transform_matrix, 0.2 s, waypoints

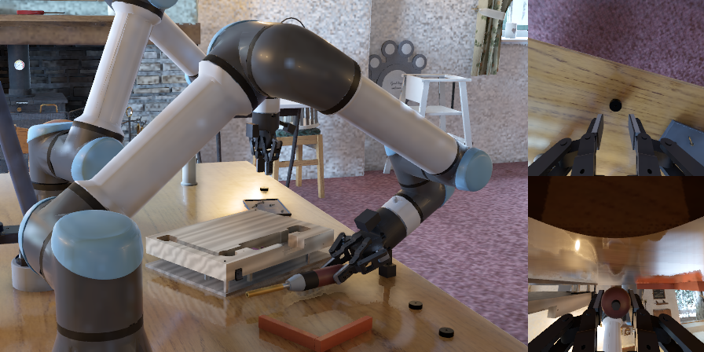R 524 -176 35, -85 -23 -48, 26 -97 0, 33. L 633 573 72, -1 -1 -100, 26 -97 0, 35. Camera -56 -1439 525, 32 92 -22, 95 -32 2
right matrix: 0.463 0.256 -0.849 0.524 0.121 -0.967 -0.225 -0.176 -0.878 0.001 -0.479 0.035; gripper: 0.033
left matrix: 0.965 0.261 -0.010 0.633 0.261 -0.965 -0.006 0.573 -0.011 0.003 -1.000 0.072; gripper: 0.035

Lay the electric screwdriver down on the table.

right matrix: 0.458 0.256 -0.852 0.524 0.120 -0.967 -0.226 -0.176 -0.881 0.001 -0.473 0.030; gripper: 0.023
